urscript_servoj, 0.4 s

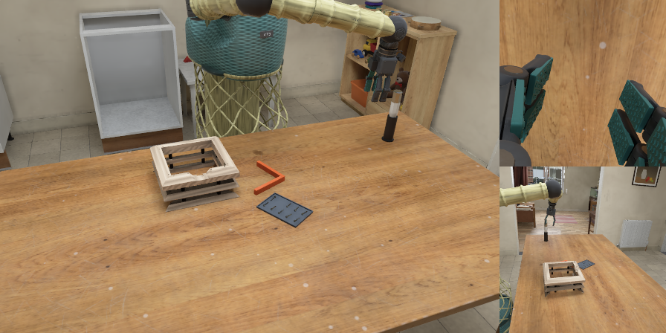R joints 104 8 73 93 -69 -76 8, 656 197 231, -13 1 -99, 94 -33 -12, 65. Torso joints 675. Base. Camera 1705 -862 816, -74 39 -54, 46 89 1
servoj([1.8148, 0.1384, 1.2753, 1.6209, -1.2047, -1.3178, 0.1443])
rq_move(108)
set_torso([0.675])
set_base([0.000, 0.000, 0.0000])

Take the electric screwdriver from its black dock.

servoj([1.8179, -0.0116, 1.3052, 1.5248, -1.2570, -1.3233, 0.0380])
set_torso([0.678])
